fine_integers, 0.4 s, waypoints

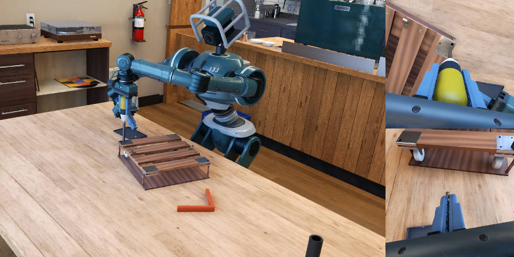R 412 -138 78, 0 78 -62, 99 9 11, 2. L 541 -29 214, -1 0 -100, 1 -100 0, 35. Base. Camera 1506 1363 803, -65 -66 -36, -73 68 8
41199,-13829,7803,-15766,-18211,-8781,185,54127,-2947,21356,-31388,-174,113,3500,0,0,0

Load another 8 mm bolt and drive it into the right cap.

42017,-9409,9003,-14299,-14449,-10577,0,54140,-2948,20829,-31400,-127,122,0,-6,-35,-2
